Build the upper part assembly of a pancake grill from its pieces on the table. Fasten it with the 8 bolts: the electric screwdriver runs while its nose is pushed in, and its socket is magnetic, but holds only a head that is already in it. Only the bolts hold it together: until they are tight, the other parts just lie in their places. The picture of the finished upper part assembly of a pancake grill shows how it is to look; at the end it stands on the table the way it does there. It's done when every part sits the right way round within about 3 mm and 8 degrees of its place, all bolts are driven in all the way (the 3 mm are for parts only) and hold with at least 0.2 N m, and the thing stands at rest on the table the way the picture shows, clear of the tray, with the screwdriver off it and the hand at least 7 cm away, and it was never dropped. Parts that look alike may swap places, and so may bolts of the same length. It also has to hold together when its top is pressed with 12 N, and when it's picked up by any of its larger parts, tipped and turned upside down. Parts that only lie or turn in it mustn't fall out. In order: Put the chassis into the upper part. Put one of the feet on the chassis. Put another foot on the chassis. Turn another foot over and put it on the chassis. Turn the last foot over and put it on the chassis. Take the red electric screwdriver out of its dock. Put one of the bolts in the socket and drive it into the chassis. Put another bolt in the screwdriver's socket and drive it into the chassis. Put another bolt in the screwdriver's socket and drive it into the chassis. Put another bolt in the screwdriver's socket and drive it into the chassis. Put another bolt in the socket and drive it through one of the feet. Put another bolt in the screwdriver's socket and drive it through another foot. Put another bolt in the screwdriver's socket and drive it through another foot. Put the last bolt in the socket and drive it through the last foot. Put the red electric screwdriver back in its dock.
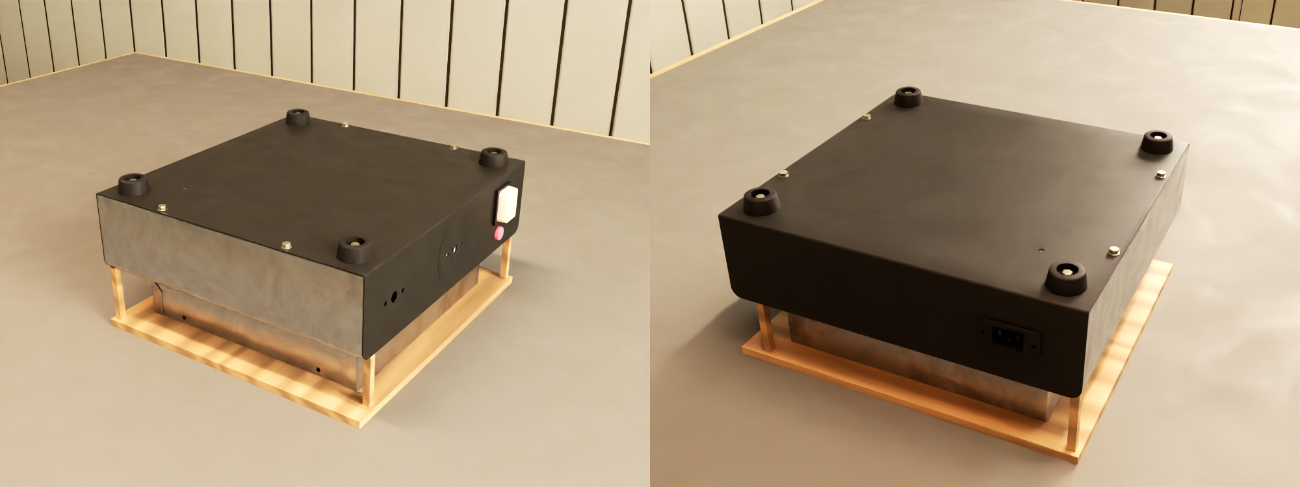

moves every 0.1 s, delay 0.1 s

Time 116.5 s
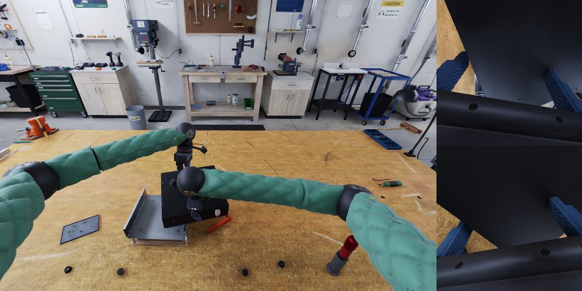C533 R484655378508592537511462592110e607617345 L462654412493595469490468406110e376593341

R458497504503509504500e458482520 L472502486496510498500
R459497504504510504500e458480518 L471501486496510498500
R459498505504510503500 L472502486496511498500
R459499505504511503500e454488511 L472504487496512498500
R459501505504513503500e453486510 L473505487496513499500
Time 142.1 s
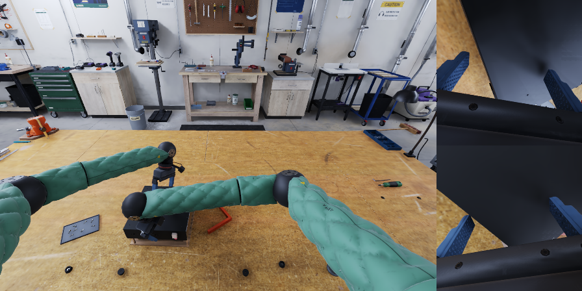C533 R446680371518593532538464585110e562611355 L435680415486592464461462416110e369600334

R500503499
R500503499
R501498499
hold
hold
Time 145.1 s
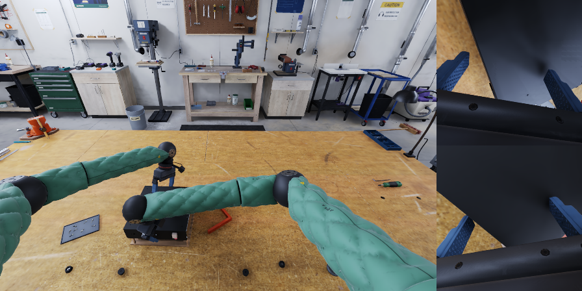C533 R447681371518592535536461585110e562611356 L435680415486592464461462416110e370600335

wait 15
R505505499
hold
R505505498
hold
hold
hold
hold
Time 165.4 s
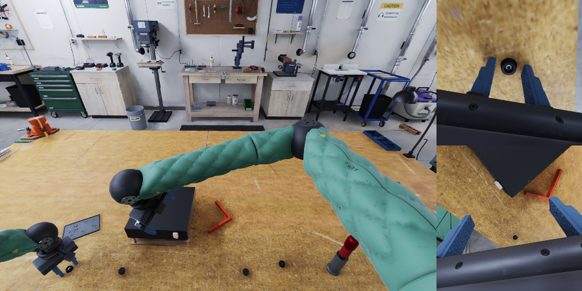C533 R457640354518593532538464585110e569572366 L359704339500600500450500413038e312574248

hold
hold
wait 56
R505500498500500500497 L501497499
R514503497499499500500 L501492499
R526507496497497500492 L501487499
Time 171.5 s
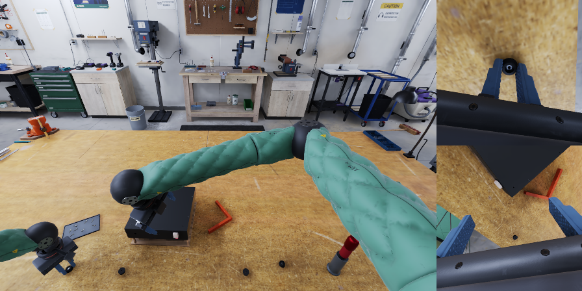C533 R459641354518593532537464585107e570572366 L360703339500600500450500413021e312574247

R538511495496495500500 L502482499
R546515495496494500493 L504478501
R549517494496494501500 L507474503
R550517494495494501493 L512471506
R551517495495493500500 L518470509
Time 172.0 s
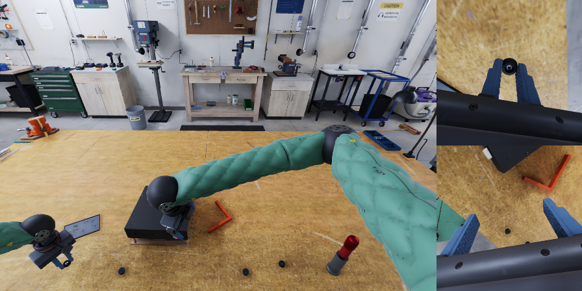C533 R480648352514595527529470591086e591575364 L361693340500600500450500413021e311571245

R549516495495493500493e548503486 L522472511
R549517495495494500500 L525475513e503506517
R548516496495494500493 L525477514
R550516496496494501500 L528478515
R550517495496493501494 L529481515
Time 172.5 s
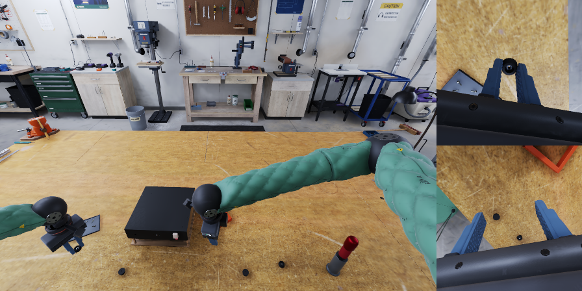C533 R505659351511597520517479596072e619577355 L373680347500600500450500413021e312572249

R551516495496493501500 L529480516
R550517494495493501493 L530481516
R549517495495494501500e544499470 L530482516
R550517495496494501492 L530483517e508510531
R549517496496493501500 L530484516
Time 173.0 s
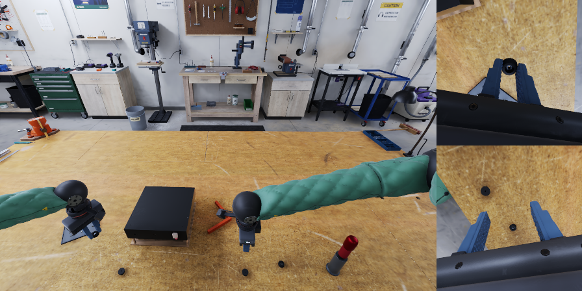C533 R531668349507599513506487599052e646578339 L388671357500600500450500413021e313577260

R549518495495492501491e538498466 L530484517
R548520496495492502500 L531485517
R546524495495492502495 L531488517
R543527495496492502500e525502471 L531492517
R538531495496493502500 L528498516
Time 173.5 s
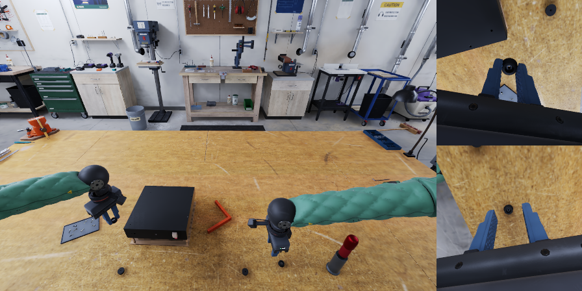C533 R556679347503600505491496600037e667576320 L403663366500600500450500413021e318580275

R529535497497494501500 L519508510
R518535498497495501500 L511514505e510508516
R508528497 L504515501
R502517498 L501511500
R500509498 L500506498
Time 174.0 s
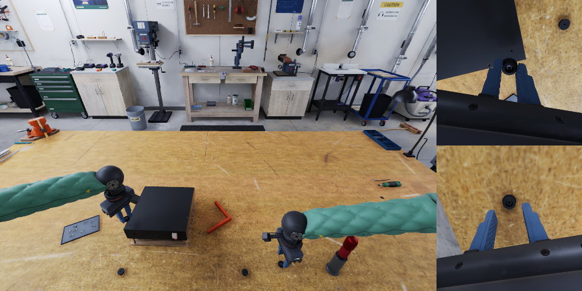C533 R567697345500600500483500598037e672580312 L410670371500600500450500413021e322586284

hold
hold
hold
hold
hold
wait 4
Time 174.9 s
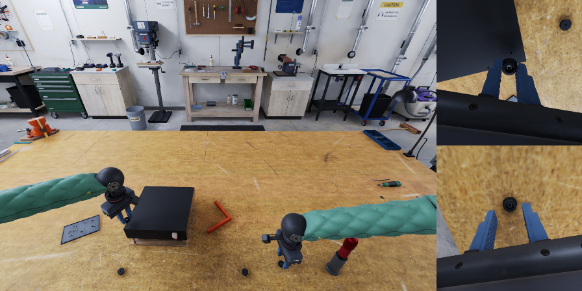C533 R567698346500600500483500599037e672582312 L410670371500600500450500413021e322587284

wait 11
L502500498
L503502497
L504503497
L504503497
L504503497
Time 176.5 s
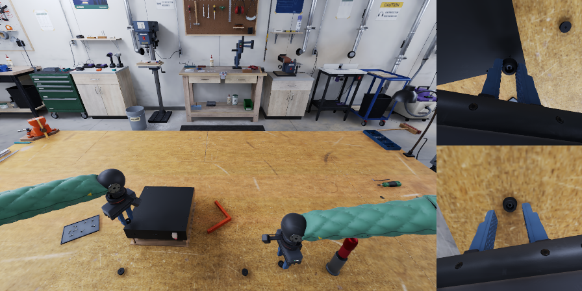C533 R567698346500600500483500599037e672582312 L411672370500600500450500413021e323587284

L504503497
L504503497
L503503497
L502503498
L502503498
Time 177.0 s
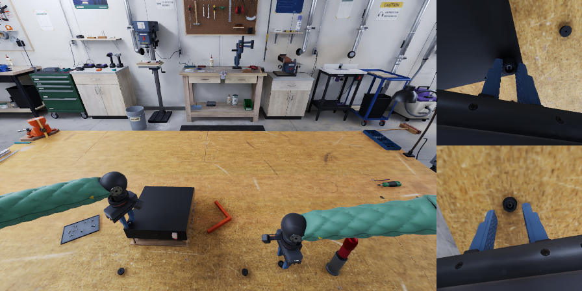C533 R567698346500600500483500599037e672582312 L413674369500600500450500413021e323588285

L501503499
L501503499
L501498499
hold
hold
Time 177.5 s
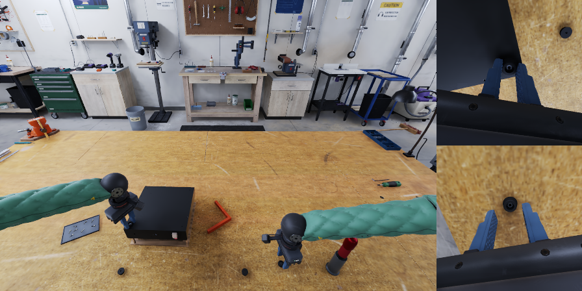C533 R567698346500600500483500599037e672582313 L413675369500600500450500413021e323589285

L500499499
hold
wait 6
R500500499
R500506500
R500512500
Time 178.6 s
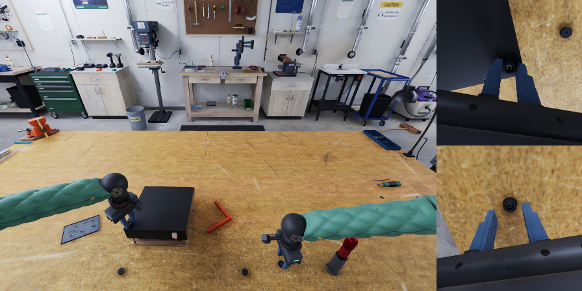C533 R567698346500600500483500599037e672582312 L413675369500600500450500413021e323589285

R500514500
R500511499
R501506499
hold
hold
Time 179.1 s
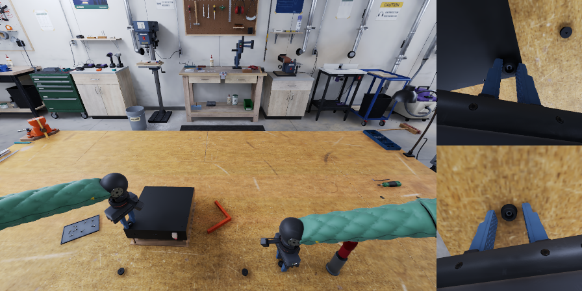C533 R567704346500600500483500599037e670585313 L413675369500600500450500413021e323589285

R500499499500500500462
hold
hold
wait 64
L500498499500500500515
L500498499500500500511
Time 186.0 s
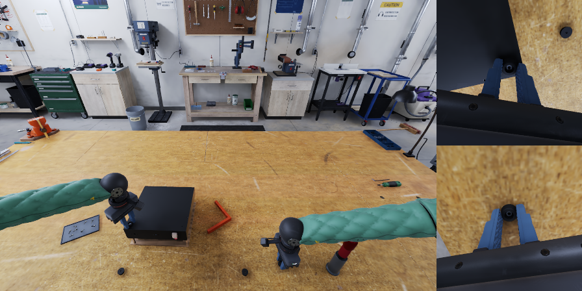C533 R567704346500600500483500599022e670585313 L413675369500600500450500413021e323589285

hold
L501499499
hold
hold
R500495499 L501496499
R500488499 L501492499
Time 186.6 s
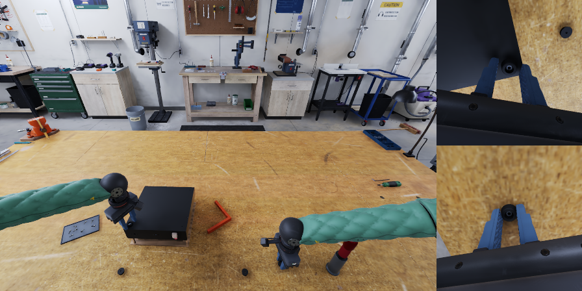C533 R567704346500600500483500599022e670585313 L413675369500600500450500413032e323589285

R498478501 L501488499
R495470504500501500500e499486505 L501486499
R486465510 L500484497
R475467518500502500500 L499481492
R467471524500502500500 L497485484500500500505
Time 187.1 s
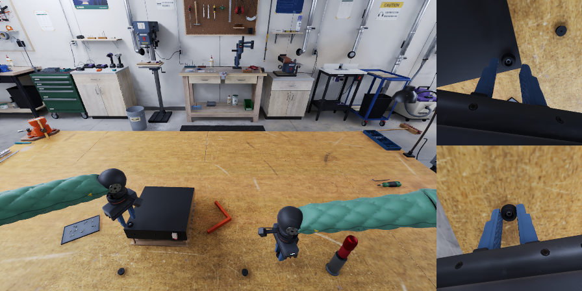C533 R562691350500600500484500599022e670580315 L413669368500600500450500413032e322587284

R463475527500502500500e470493535 L497494475
R461478529500502500500 L497504469
R461482529500502500500 L497510469
R460484531501502501500 L498515469
R460485530501502501500e462498533 L499516472
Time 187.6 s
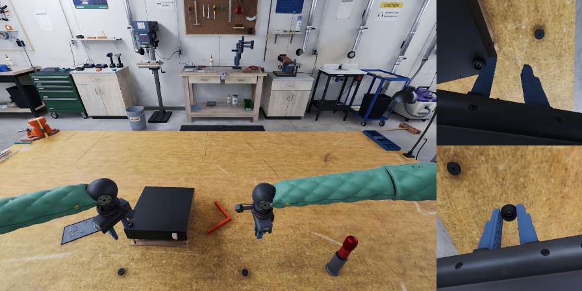C533 R542680365501600500488500599022e656577331 L412670354500600500450500413037e319584275

R460486530 L499519473e497504492
R461486530500502500500 L498520476
R460485531 L498521478
R460488530501502500500 L499526479
R460487529 L499527483
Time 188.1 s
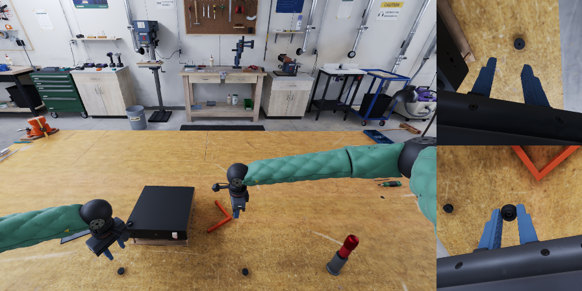C533 R520672381500600500491500600022e636574346 L411681341500600500450500413037e317584268

R460487529501502501500 L500527488
R461487529500502501500 L500524493
R461487530e453499520 L501521496
R460486531501502500500 L501516499
R460488531501502500500 L501511499
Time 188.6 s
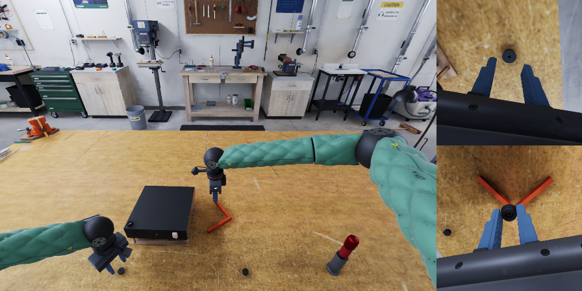C533 R498666398500600500494500600022e615574357 L411695337500600500450500413037e318589267

R460490531501502500500 L501507499
R460492531501502500500 L501501499501500501500
R462498529501502501500
R468508524501502501500
R477515517
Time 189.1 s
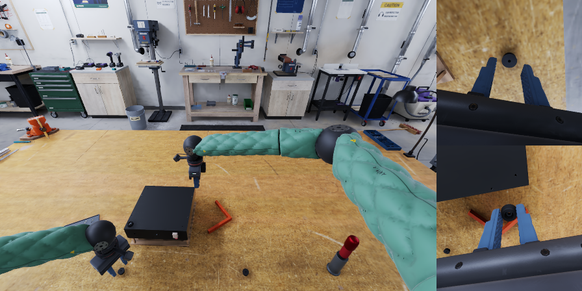C533 R477663414500600500499500600022e591575363 L411698337499600501450500413037e319590268

R490518508501501500500
R499514502
R502506499
hold
R501499498
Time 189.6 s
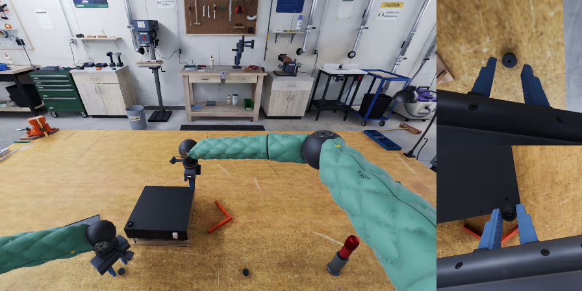C533 R472670418500600501500499600022e582580364 L411697337499600501450500413037e319590268

hold
hold
hold
R501498499
hold
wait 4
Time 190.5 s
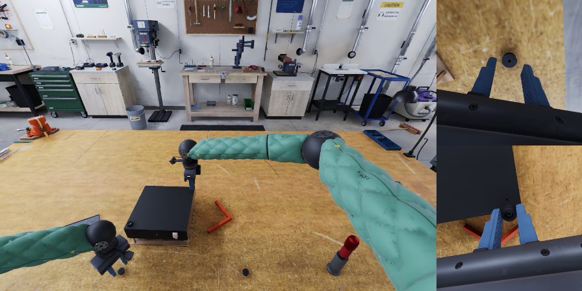C533 R472670418500600501500499600022e582580364 L411697337499600501450500413037e319590268

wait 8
R500499499
R499501499
R498502498
R497502498
R497502499
R497503499
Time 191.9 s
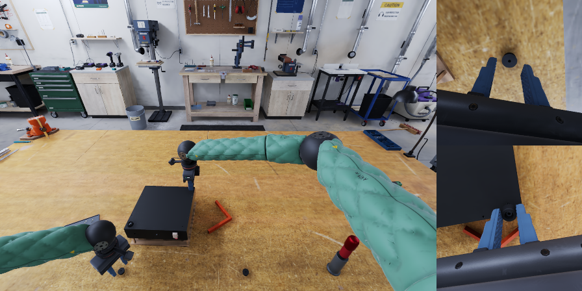C533 R470672417500600501500499600022e581581364 L411697337499600501450500413037e319590268

R498503499
R499503499
R500503499
R500503499
R500503499
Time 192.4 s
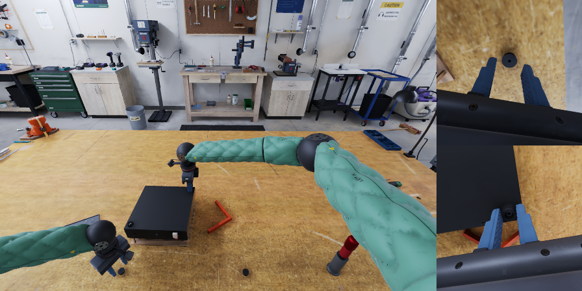C533 R469674417500600501500499600022e579582364 L411697337499600501450500413037e319590268

R501503498
R501498499
hold
hold
hold
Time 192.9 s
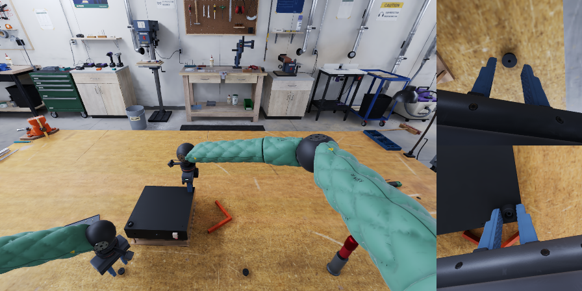C533 R469675418500600501500499600022e579582364 L411698337499600501450500413037e319590268

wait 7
L501499499
R501498498 L501504499
L501510498
L501512498
L501510499
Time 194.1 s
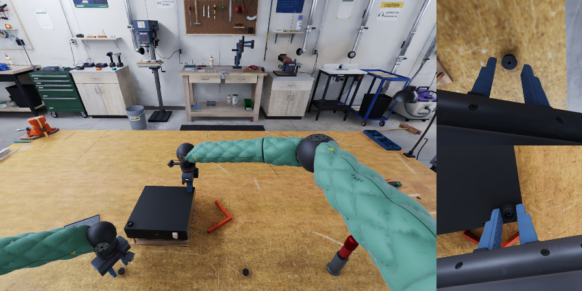C533 R469675417500600501500499600022e579582364 L411700337499600501450500413037e319591269

L501506499
hold
hold
L501498499500500500463
hold
hold
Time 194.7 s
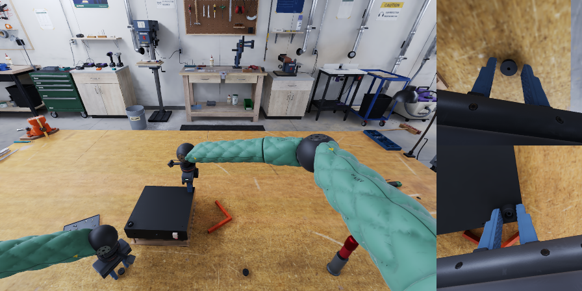C533 R469675417500600501500499600022e579582364 L411703337500600501450500413037e320593269

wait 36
R501499499500500500515
R501499499500500500510
hold
hold
hold
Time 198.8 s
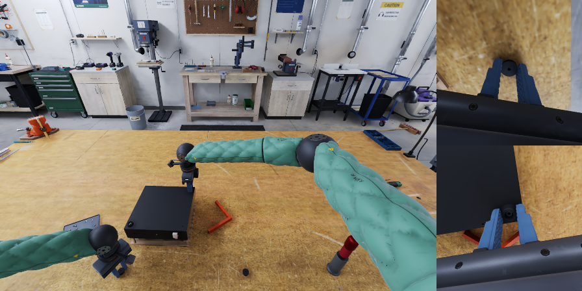C533 R469675417500600501500499600022e579582364 L411703337500600501450500413022e320593269

hold
R501496499 L501496499
R500491499 L501489499500500499500
R500484498500500501500 L502481499498498496500
R501477497502499504500 L505470498494494489500
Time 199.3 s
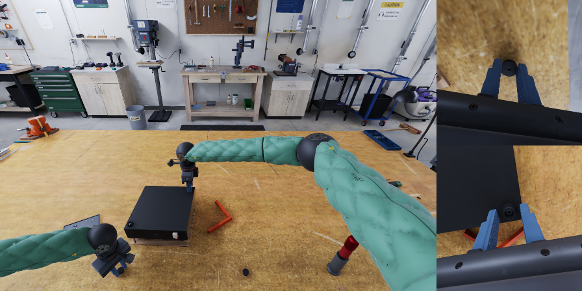C533 R469673417500600501500499600032e579582364 L411701337501600500450501413022e320592268

R502471494503497507500 L509460499490491482500
R504465486504497508500 L515452503486488476500
R505462478505497510504 L521447508483487473500
R506463474507495513500 L525448514481488473500
R506463472509494517500 L528449518480488474500
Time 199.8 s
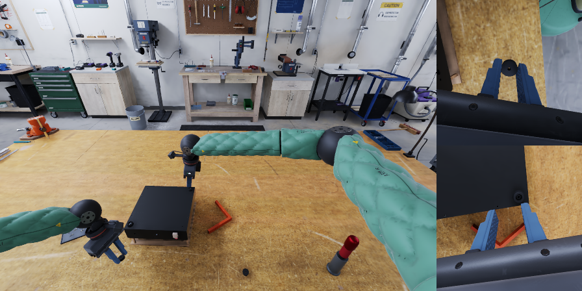C533 R470656411485599508495492600036e592576363 L418678339539590482468495406022e316583263

R506466471510494518500 L529451520481490476500e507507521
R506467470509494517500 L530452521480491477500
R506467468509495515500e537503485 L530453522477491476500
R505466467509495515500 L531453523475492475500
R505468466509495515500 L531454523474493475500
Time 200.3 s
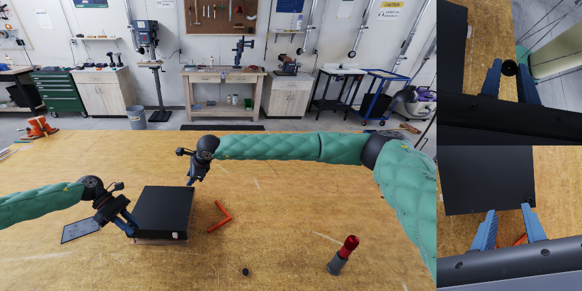C533 R473639395456587521491472595036e618575355 L433654351577553464478470407022e318586271

R506470466510496515504 L531456524474495475500
R506466465511495516500 L530456525472497475500
R504465466513495517500e530516480 L529460525473498476500
R503467467514495518500 L529462528477499479500
R499469468515495519500 L531464529478501480500
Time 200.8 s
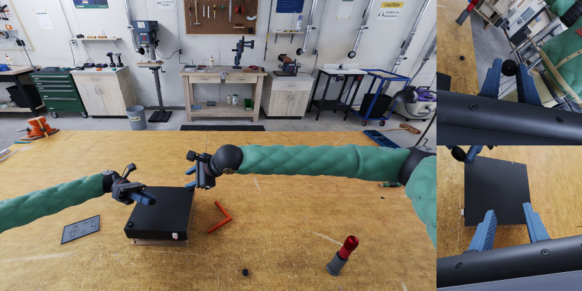C533 R475621377431565533494450586040e636580345 L447632364591497458464442427022e327599285

R491477475513496516500 L533467523478502480500
R485487484509498512500 L532473515480502482500e529530526
R483497495505499507503 L525481504487502488500
R486503502 L517488496494501494500
R493502502 L509494495
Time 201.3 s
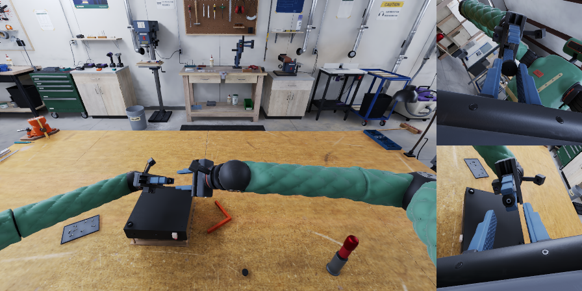C533 R469614369418543538502436577040e640597338 L461618373583460461444436448022e338612297

R499500499500500500496 L504497497
hold
R502498499
hold
hold
